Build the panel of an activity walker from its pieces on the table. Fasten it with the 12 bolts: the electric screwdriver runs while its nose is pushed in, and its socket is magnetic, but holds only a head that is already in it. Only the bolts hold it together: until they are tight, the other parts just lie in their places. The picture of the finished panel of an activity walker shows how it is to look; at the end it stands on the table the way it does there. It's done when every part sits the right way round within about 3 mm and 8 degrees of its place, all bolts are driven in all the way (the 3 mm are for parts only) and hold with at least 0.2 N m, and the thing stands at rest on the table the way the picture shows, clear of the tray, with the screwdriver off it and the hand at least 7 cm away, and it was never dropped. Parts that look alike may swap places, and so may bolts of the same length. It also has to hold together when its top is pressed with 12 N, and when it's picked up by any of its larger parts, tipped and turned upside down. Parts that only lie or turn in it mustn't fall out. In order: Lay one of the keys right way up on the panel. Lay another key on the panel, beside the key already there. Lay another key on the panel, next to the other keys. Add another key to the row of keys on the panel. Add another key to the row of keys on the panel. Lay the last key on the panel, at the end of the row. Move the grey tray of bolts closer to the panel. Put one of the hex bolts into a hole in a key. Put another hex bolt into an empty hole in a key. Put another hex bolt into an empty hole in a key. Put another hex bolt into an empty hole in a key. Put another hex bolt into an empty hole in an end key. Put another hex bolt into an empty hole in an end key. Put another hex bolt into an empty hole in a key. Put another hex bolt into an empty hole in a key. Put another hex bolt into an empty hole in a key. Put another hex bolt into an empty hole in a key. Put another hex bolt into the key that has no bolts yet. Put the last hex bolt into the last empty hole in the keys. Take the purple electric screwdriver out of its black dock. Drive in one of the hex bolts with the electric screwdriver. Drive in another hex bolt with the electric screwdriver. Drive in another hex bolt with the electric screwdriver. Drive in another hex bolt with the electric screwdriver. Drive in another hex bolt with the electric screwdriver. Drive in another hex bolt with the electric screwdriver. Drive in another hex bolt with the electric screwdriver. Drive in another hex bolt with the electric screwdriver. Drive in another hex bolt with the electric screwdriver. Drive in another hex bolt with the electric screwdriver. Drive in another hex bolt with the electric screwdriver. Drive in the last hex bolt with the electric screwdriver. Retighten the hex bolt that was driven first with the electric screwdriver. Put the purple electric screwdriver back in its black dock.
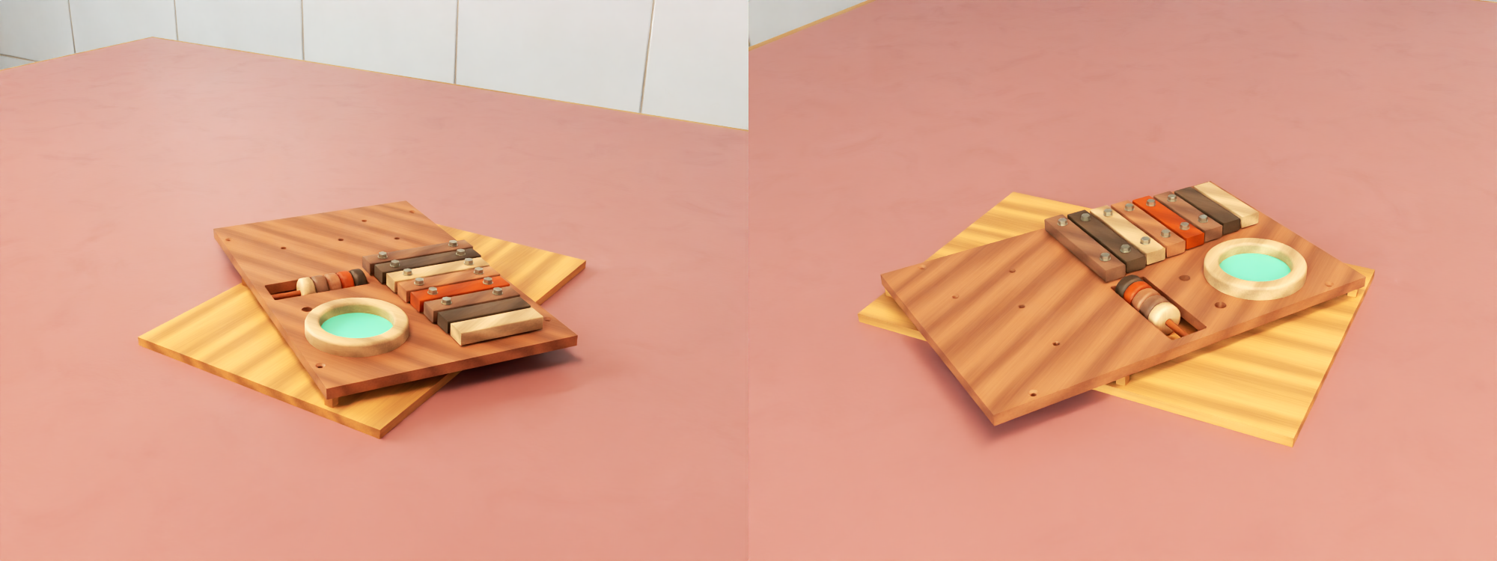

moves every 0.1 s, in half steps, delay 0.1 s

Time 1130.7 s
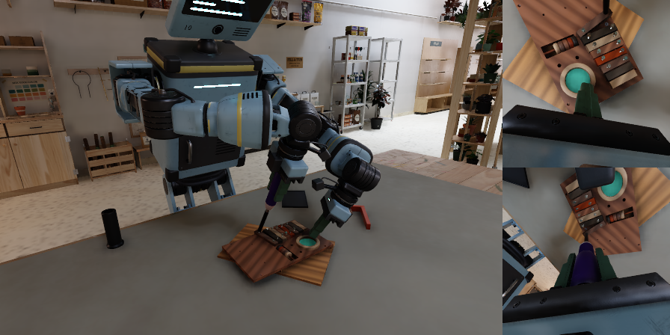C518 R512573420473592529531537413034e451518411 L539607423447584506512500599000e560548495

hold
hold
hold
hold
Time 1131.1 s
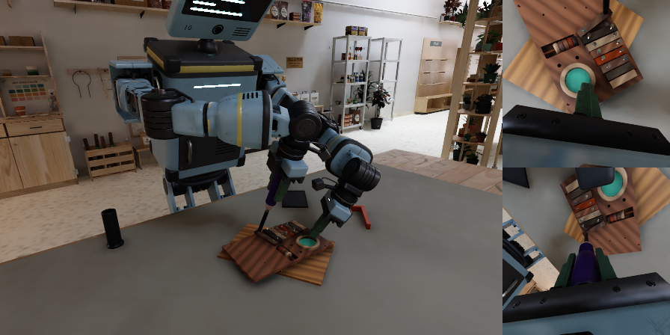C518 R512573420473592529531537413034e451518411 L539607423447584506512500599000e560548495

hold
hold
hold
hold
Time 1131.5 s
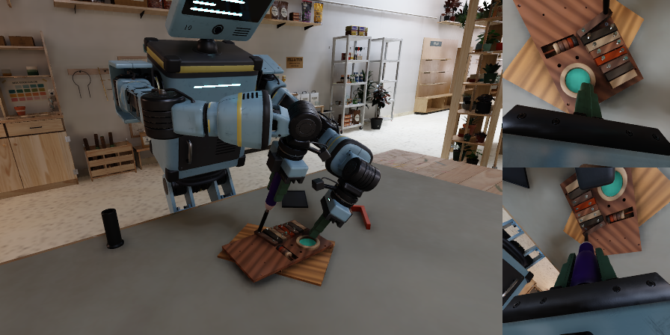C518 R512573420473592529531537413034e451518411 L539607423447584506512500599000e560548495

hold
hold
hold
hold
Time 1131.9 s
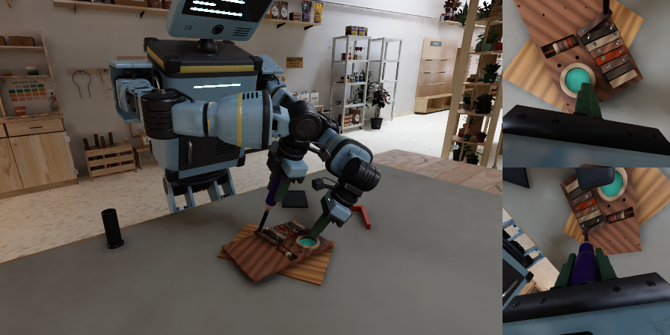C518 R512573420473592529531537413034e451518411 L539607423447584506512500599000e560548495

hold
hold
hold
hold
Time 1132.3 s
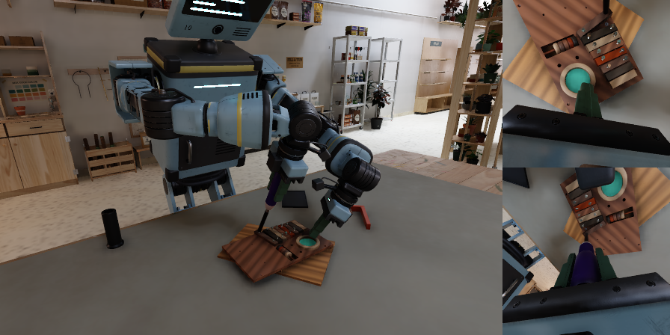C518 R512573420473592529531537413034e451518411 L539607423447584506512500599000e560548495

hold
hold
hold
hold
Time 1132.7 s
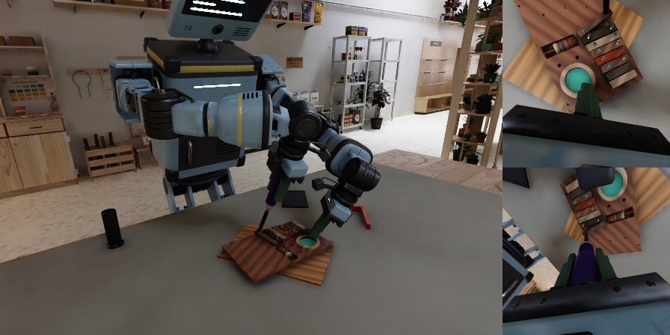C518 R512573420473592529531537413034e451518411 L539607423447584506512500599000e560548495

hold
hold
hold
hold
